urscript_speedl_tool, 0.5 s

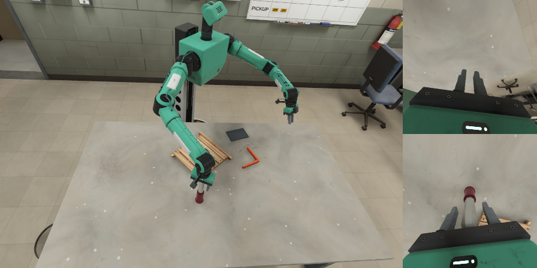R 74 971 544, 0 100 0, -94 0 35, 60. L 701 959 1067, 27 92 -29, 74 -1 67, 18. Base. Camera 1127, 6 73 68, 100 -8 0

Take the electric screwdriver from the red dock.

speedl(in_tool([-0.001, 0.000, 0.010, 0.00, 0.00, 0.00]), a=5) # right
rq_move(116) # right
speedl(in_tool([0.000, 0.000, 0.000, 0.00, 0.00, 0.00]), a=5) # left
rq_move(213) # left
set_base([0.000, 0.000, 0.000])
